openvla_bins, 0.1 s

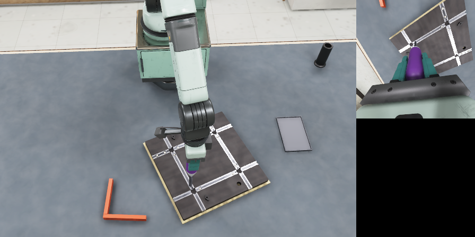R 42 120 1006, 0 58 81, -9 -81 58, 34. Camera 1071, 0 -58 -81

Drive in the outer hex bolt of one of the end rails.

124 120 124 128 128 128 66
